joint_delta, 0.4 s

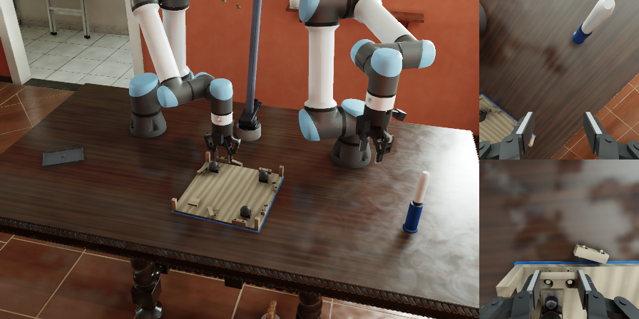R joints 45 6 133 140 90 50, 245 -40 47, 0 1 -100, 8 100 1, 46. L joints -26 -13 109 96 90 -76, 469 469 296, -1 0 -100, 77 64 -1, 63. Camera 1724 401 1075, -80 -20 -56, -25 97 1

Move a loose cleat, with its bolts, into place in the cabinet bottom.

R500514504519500499489
